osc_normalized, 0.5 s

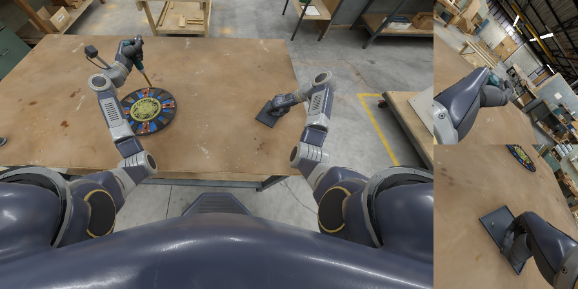R 547 -289 758, 0 0 -100, 19 98 0, 0, tips 18 41 105, 19 54 106, 7 45 63, -10 42 56, -22 42 51. L 691 268 1020, 51 -86 1, -85 -51 -13, 0, tips 35 -65 102, 21 -41 65, 5 -39 66, -9 -34 62, -22 -33 59. Base. Head 0 64. Camera 96 0 1350, 44 0 -90, 0 -100 0

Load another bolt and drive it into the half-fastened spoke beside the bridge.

[-0.003, -0.001, 0.141, 0.000, 0.000, 0.000, 1.00, 0.007, 0.020, -0.012, 0.006, -0.019, -0.016, 0.000, 0.000, 0.000, 0.001, 0.006, -0.006, -0.002, 0.000, -0.008, 0.000, 0.000, 0.000, 0.000, 0.000, 0.000, 1.00, 0.000, 0.000, 0.000, 0.000, 0.000, 0.000, 0.000, 0.000, 0.000, 0.000, 0.000, 0.000, 0.000, 0.000, 0.000, 0.000, 0.000, 0.000, 0.000, 0.000]
